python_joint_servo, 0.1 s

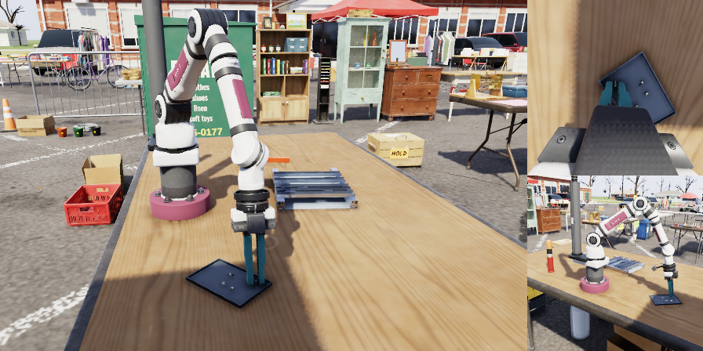R joints 67 44 107 -21 20 31, 152 -414 17, 0 -22 -98, -100 -3 1, 10. Camera 49 -1078 455, 17 93 -32, 98 -18 0
arm.servo_j([1.174, 0.770, 1.868, -0.375, 0.353, 0.539])
arm.gripper.move(0.010)

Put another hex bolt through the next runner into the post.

arm.servo_j([1.174, 0.771, 1.864, -0.373, 0.356, 0.535])
arm.gripper.move(0.000)
